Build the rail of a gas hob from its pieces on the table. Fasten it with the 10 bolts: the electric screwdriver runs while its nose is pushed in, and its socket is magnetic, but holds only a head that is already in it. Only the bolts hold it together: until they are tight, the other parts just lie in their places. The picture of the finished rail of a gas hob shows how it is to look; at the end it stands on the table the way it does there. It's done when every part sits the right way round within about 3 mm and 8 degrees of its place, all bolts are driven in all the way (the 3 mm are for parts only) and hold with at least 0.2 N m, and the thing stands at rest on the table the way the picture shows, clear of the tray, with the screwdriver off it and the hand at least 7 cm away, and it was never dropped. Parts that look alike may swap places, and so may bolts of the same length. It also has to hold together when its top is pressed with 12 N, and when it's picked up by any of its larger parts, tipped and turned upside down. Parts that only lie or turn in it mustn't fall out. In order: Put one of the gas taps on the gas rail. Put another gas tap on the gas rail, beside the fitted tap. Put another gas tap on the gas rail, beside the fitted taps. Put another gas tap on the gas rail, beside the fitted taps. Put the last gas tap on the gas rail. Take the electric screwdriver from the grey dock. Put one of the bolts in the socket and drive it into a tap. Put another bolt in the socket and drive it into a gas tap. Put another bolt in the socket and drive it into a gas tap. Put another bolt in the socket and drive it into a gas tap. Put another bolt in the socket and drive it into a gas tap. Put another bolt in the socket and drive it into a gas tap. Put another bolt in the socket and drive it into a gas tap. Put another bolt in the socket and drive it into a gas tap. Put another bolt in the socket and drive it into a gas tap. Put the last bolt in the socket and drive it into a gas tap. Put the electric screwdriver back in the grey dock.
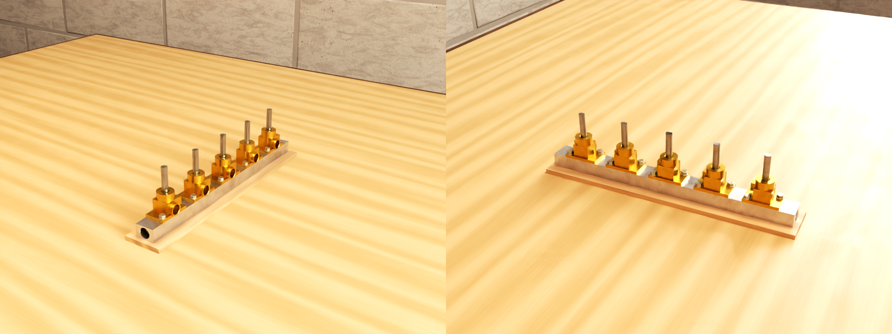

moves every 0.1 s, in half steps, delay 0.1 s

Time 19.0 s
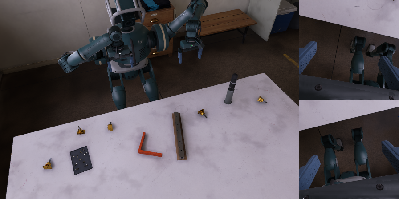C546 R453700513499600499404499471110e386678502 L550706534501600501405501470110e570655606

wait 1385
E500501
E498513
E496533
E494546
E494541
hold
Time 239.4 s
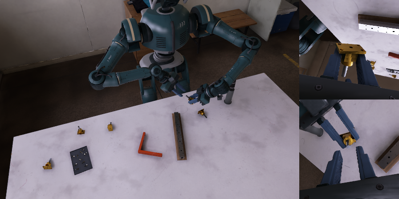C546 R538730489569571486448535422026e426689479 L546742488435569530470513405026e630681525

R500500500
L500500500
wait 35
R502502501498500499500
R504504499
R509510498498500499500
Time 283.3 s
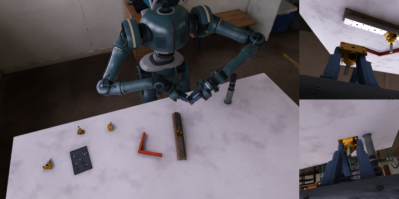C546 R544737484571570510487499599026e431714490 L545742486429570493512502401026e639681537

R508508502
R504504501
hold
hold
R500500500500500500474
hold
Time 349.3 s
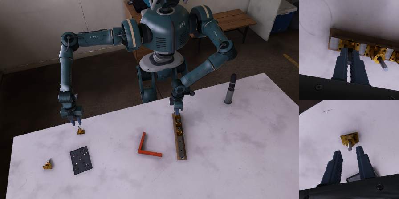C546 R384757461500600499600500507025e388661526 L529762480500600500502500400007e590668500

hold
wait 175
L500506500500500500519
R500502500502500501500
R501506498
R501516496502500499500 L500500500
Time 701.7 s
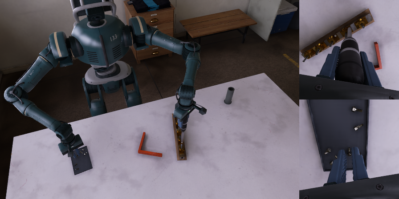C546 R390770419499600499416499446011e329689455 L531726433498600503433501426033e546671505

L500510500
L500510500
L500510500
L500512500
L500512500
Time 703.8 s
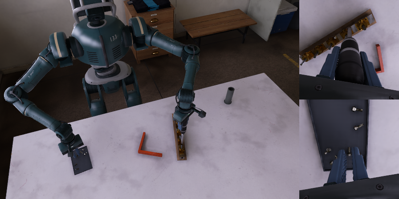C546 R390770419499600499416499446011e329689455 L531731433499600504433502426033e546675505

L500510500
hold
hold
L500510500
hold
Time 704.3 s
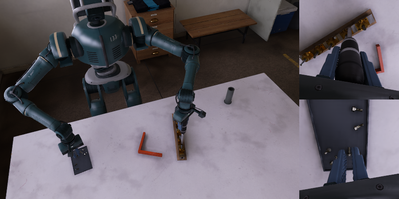C546 R390770419499600499416499446011e329689455 L531731433499600504433502426033e546675505

hold
hold
L500510500
hold
hold
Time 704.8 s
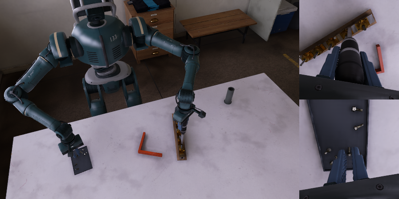C546 R390770419499600499416499446011e329689455 L531732433499600504433502426033e546675505

L500510500
hold
hold
L500510500
hold
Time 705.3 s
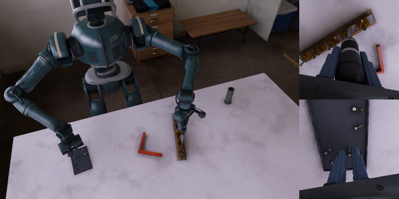C546 R390770419499600499416499446011e329689455 L531732433499600503433502426033e546675505

hold
hold
L500510500
hold
R500502500
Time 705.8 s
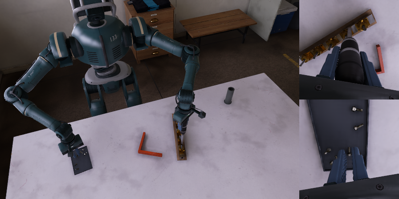C546 R390770419499600499416499446011e329689455 L531732433499600503433502426033e546676505

R500506500 L500510500
R500512500
R502518499
R502522499 L500510500
R502522499
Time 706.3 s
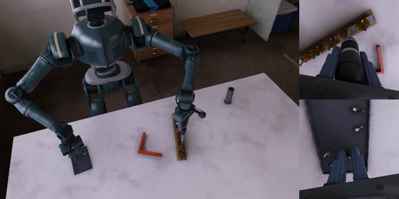C546 R390773419499600499416498446011e330691455 L531732433499600503433502426033e546676505

R502516501
R500510500
R500506500501500498500 L500510500
hold
hold
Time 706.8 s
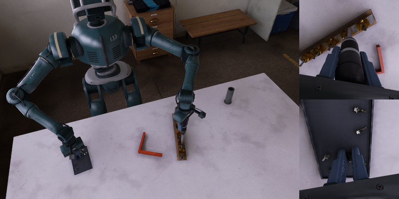C546 R390776419500600499416499446011e330692455 L531732433499600503433502426033e546676505

R501504498500500500488
L500512500
hold
hold
hold
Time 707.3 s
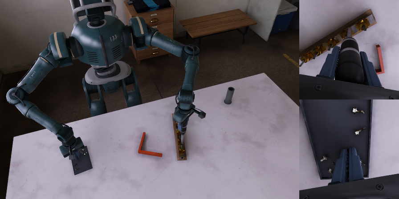C546 R390776418500600499416499446002e331692455 L531732433499600503433502426033e546676505

hold
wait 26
R500500500 L501508498
R502494501 L501498498
R504482501500502500500 L501484498
R508466500502508499500 L498466499
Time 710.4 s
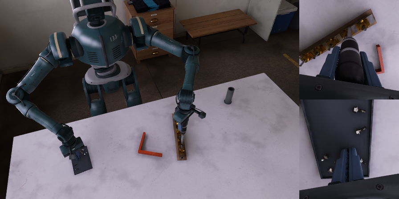C546 R390775419500600499416499446002e330691455 L531731433499600504433502426033e546675505

R520458508504518493500 L498444499
R539456516508534488500 L496430501499500502500
R558456522512550483500e506492493 L488432505499500504500
R576458525516562480500 L473442513495500509500
R583460529521568479500 L451454523492500519500
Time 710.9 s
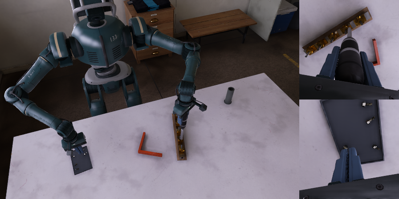C546 R399764422509600503405509469002e330689455 L530718433497600503433500426033e546670505

R585464536525568478500 L431468529490502526500
R587464537527568479500 L415478533489502530500
R588462535530568482500 L406482536488500532500
R588460533534568483500 L405482538488500534500
R588460533539566482500 L404484542487500536500
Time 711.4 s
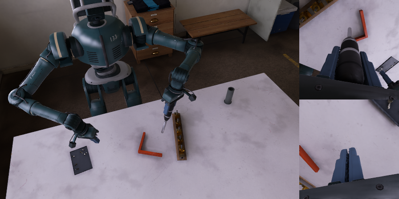C546 R425752431535592514413526542002e336693452 L507709442471595492436474428033e552673515

R584460532540562485500 L404484542487500536500
R579462528541558487500 L404486540488502534500
R572470526539550489500 L412490534488502532500
R559482526532538491500 L429494527490500526500
R544490522521524494500 L449496518492500519500e502506513
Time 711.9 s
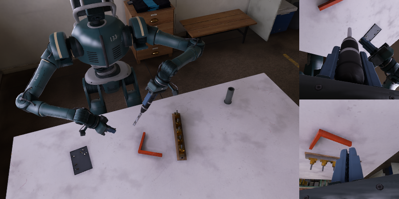C546 R447743439556580522451510587002e344698451 L483706452444581482447448433033e555678524

R525500514509512497500 L469500507
R513504506 L485500502499500504500
hold
hold
hold
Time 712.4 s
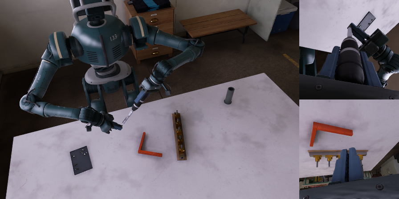C546 R452742441560577523459505591002e346699451 L477706454439577480451444434033e555678524

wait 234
R501498502
R503496503501502502500
R505492504
R507488506502502501500
R506486508
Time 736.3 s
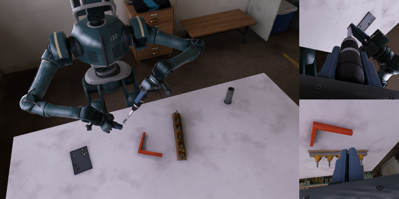C546 R453741442559578523460504591002e346698450 L477706454439577480451444434033e555678524

R507486506
R507488504
R508490502
R508492502
R510490503500500500500 L498500499
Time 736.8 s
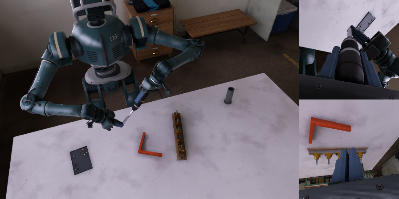C546 R454738443559578523460503592002e348698449 L477706454439577480451444434033e555678524

R509488505
R507488504
hold
hold
hold
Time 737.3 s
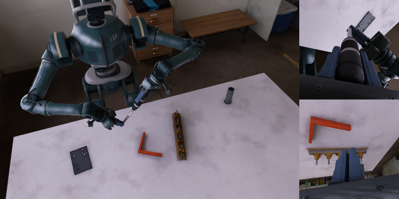C546 R455737443558579522461503592002e348697449 L477705454439577480451444434033e555678524

hold
R506492502
hold
hold
hold
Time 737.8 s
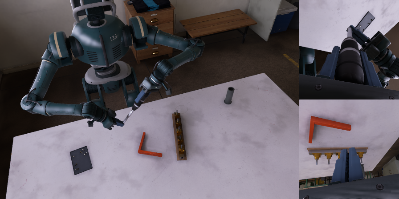C546 R455737443558579522461503592002e349697449 L477705454439577480451444434033e555678524

hold
hold
hold
hold
hold
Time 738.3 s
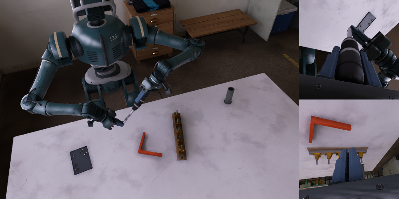C546 R455737443558578523460503592002e349697449 L477705454439577481450444434033e555678524

hold
hold
hold
hold
hold
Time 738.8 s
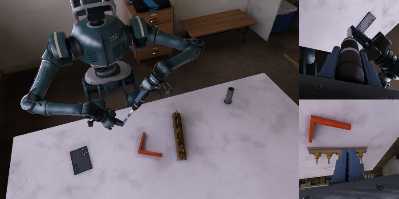C546 R455737443558578522461503592002e349697449 L477705454439577481450444434033e555678524

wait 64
L498500499
R505496504501500498514 L498498499
R505496504501500498509
R503498503
hold
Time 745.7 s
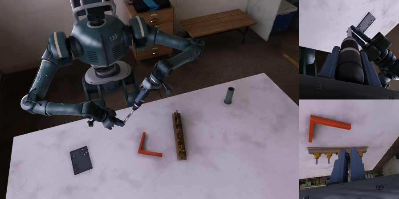C546 R455737443558578523461503592011e349697449 L477705453440577480450444434033e555678524

R502496501
R498492499 L499498502
R495486496 L506494502
R481488488499500502500 L526494497504500495500
R462498480500502508504 L547494491507500485500
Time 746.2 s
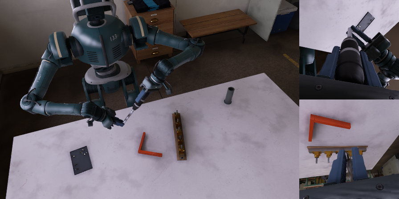C546 R454735443558578523461503592011e347696449 L479705454439577480450444434033e555677525

R449512468498504514500 L565498484509500478500
R440526457497504518500 L581504481511500470500
R433540451496506522497 L593510476513500464500
R428546447495508524500 L598514473514500460500
R426548446494508525500 L600514474515498458500
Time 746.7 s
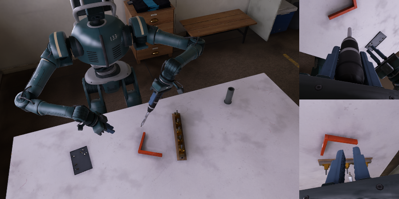C546 R439742432546587518465499594012e341693450 L500706448462592489438466429033e554673519

R426548446494508525500 L598514473515498458500
R427550445494508525500 L589516475513500464500
R426550442494508525500e497490497 L576520477511500470500
R427548445494508525500 L553532485508500480500
R428544447493508523500 L530544490504500487500e496504493
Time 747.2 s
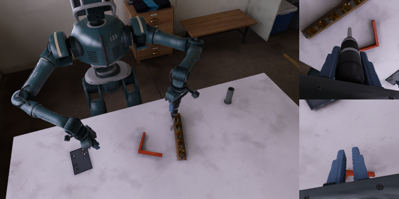C546 R418755416525596511472497596012e339691450 L524711442494600502433497426033e550670511

R427546451491508522500 L514548496
R424546454491508524500 L504542499
R432542456493508523500 L499532502
R443534460494508519500 L499520502
R459522469494506513500 L499508502
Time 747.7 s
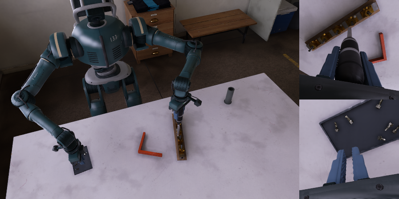C546 R399768403505600503480498598012e340692450 L526723441498600503433500426033e550673512

R474514482495502509500
R490506493
hold
hold
hold
R500500500
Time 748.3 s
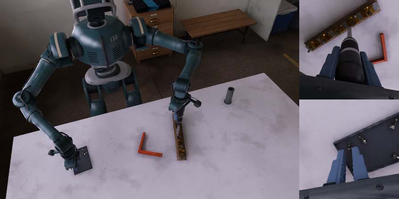C546 R394770400500600501482499598012e341692450 L526723441498600503433500426033e550673512

hold
hold
hold
hold
hold
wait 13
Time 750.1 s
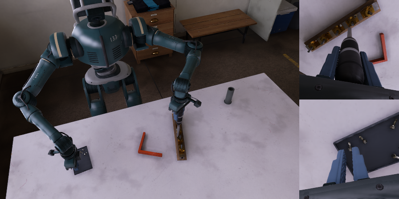C546 R394770400500600501482499598012e341692450 L526723441498600503433500426033e550673512

hold
hold
hold
hold
hold
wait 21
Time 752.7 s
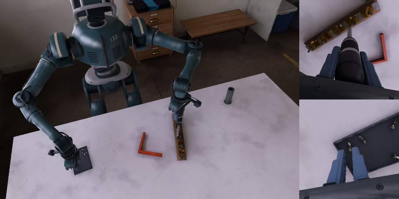C546 R394770400500600501482499598012e341692450 L526723441498600503433500426033e550673512

hold
hold
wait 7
L501500498
L502504499
L502508499
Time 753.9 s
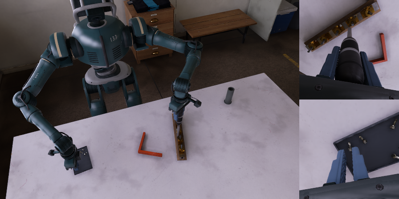C546 R394770400500600501482499598012e341692450 L526724441498600503433500426033e550673512

L502510499
L500510500
L500510500
L500510500
L500510500
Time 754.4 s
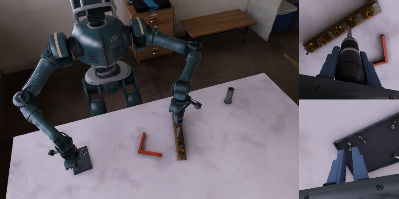C546 R394770400500600501482499598012e341692450 L527727441498600503433500426033e550675512

L500510500
L500510500
L500512500
hold
hold
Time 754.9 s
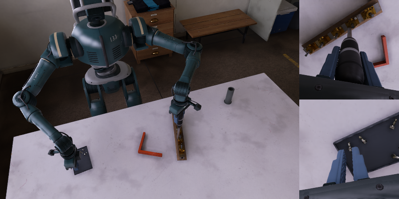C546 R394770400500600501482499598012e341692450 L527729441498600503433500426033e550675512

L500510500
hold
L500510500500500500500
hold
L499510502
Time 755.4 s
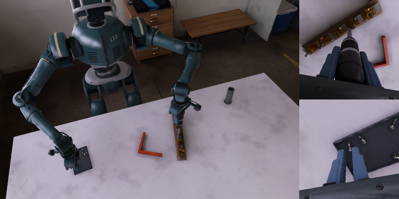C546 R394770400500600501482499598012e341692450 L527729441499600503433501426033e550675511

hold
hold
hold
hold
hold
L500502500e496520501
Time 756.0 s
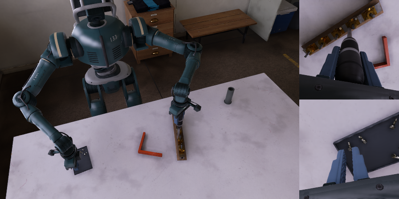C546 R394770400500600501482499598012e341692450 L527730441498600503433501426033e550676512

L500504500
L500506500
R500502500 L500508500
hold
L500508500
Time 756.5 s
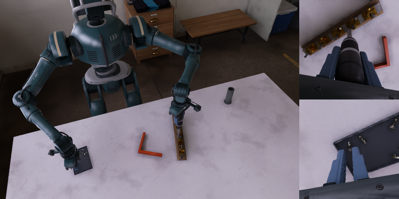C546 R394770400500600501482499598012e341691450 L527731441498600503433501426033e549678512

hold
L498508499
hold
L500508500
L500508500
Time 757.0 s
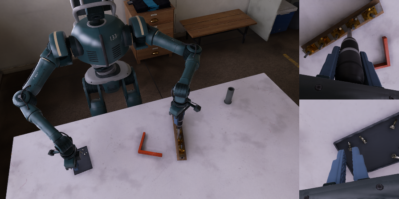C546 R394770400500600501482499598012e341691450 L527731441498600503433501426033e549678512

L500510500
hold
hold
hold
hold
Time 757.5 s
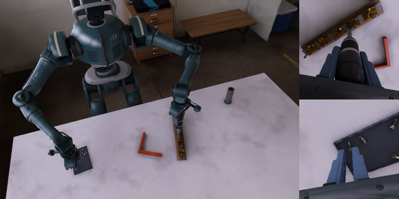C546 R394770400500600501482499598012e341691450 L527731441498600503433501426033e549679512

L500510500
hold
hold
hold
hold
